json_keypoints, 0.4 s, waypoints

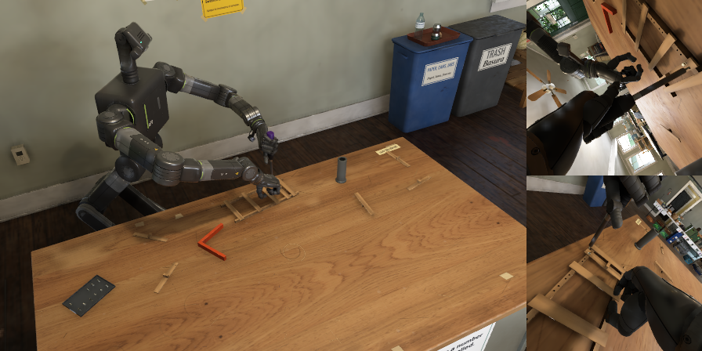R 581 -98 801, 0 0 -100, 66 76 0, 3, tips 18 34 107, 18 61 108, 7 43 74, -10 40 66, -21 39 60. L 613 35 943, 95 -16 -26, 18 98 5, 0, tips 64 -97 79, 21 -37 84, 5 -30 71, -10 -28 66, -29 -45 75. Base. Camera 978 -1519 2001, -22 77 -59, 97 25 -5
{"right": {"points": [581.6, -98.3, 921.4, 573.8, -107.3, 801.4, 589.1, -89.6, 801.4], "thumb": [17.7, 33.5, 106.8], "index": [18.2, 60.5, 107.8], "middle": [6.6, 43.3, 74.2], "ring": [-9.8, 40.5, 66.2], "little": [-21.4, 38.7, 59.6]}, "left": {"points": [498.5, 54.7, 974.5, 614.4, 44.9, 943.4, 610.7, 25.3, 942.3], "thumb": [63.8, -96.8, 78.6], "index": [20.8, -37.1, 84.2], "middle": [5.3, -29.8, 71.4], "ring": [-10.5, -28.1, 66.1], "little": [-28.8, -45.2, 75.0]}, "base": [0.0, 0.0, 0.000]}

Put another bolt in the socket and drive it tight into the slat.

{"right": {"points": [581.5, -98.2, 921.2, 573.7, -107.2, 801.3, 589.0, -89.5, 801.2], "thumb": [17.7, 33.6, 106.8], "index": [18.1, 60.6, 107.7], "middle": [6.6, 43.6, 73.6], "ring": [-9.8, 39.8, 65.5], "little": [-21.2, 38.6, 59.6]}, "left": {"points": [506.5, 46.4, 975.0, 622.3, 36.7, 943.3, 618.6, 17.0, 942.2], "thumb": [64.2, -96.0, 79.8], "index": [20.9, -37.1, 81.1], "middle": [5.4, -31.6, 68.5], "ring": [-11.1, -29.6, 63.3], "little": [-28.9, -45.1, 74.0]}, "base": [0.0, 0.1, 0.000]}
